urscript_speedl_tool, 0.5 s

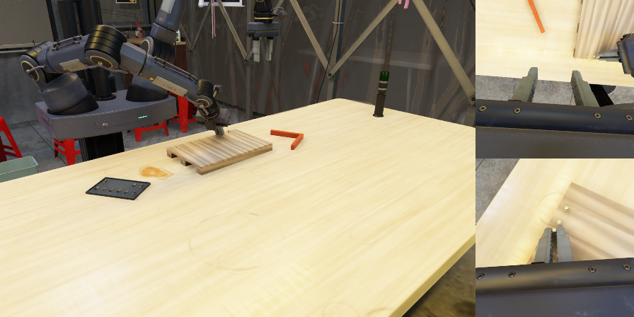R -69 432 1253, 19 77 60, 95 -1 -30, 6. L 90 176 1332, 0 100 0, -77 0 -63, 48. Base. Camera 477, 0 40 92, 100 0 0

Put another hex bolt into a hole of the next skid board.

speedl(in_tool([-0.002, -0.001, 0.001, 0.00, 0.00, 0.00]), a=5) # right
rq_move(206) # right
speedl(in_tool([0.000, 0.000, 0.000, 0.00, 0.00, 0.00]), a=5) # left
rq_move(145) # left
set_base([0.000, 0.000, 0.000])
